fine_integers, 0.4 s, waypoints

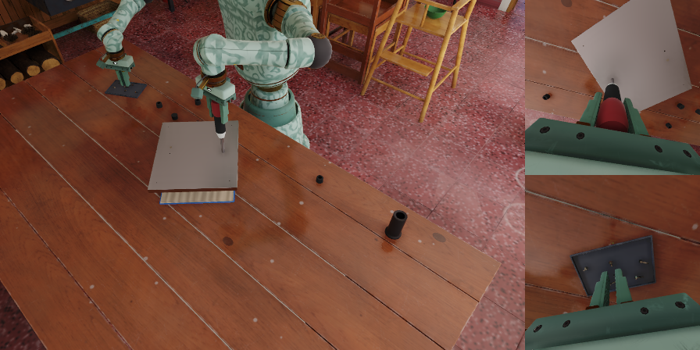R 586 -223 37, 0 0 -100, 65 -76 0, 12. L 494 426 245, 0 0 -100, 25 -97 0, 38. Base. Camera 897 1237 972, -38 -55 -74, -82 57 -1
58594,-22332,3659,-29465,-10880,8,1164,49367,42619,24546,-31142,-3969,-77,3756,0,0,0

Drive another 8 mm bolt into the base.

58837,-22220,3403,-29511,-10750,16,1164,49343,42688,24490,-31195,-3964,-58,0,1,2,0
